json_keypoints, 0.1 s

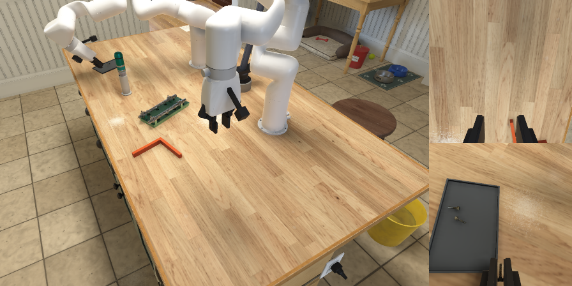R 579 -487 63, -60 -6 -80, -36 91 20, 6. L 423 500 269, 0 0 -100, 100 7 0, 34. Camera 769 1074 771, -38 -65 -66, -87 50 0
{"right": {"points": [651.4, -479.4, 158.6, 583.9, -498.8, 60.4, 574.5, -474.9, 65.6]}, "left": {"points": [422.5, 500.9, 389.4, 450.0, 502.5, 269.5, 395.9, 498.5, 269.3]}}

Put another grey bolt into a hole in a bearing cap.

{"right": {"points": [657.7, -453.2, 163.5, 593.4, -476.1, 64.0, 581.2, -455.2, 70.2]}, "left": {"points": [422.4, 501.0, 389.4, 450.0, 502.6, 269.5, 395.8, 498.6, 269.3]}}
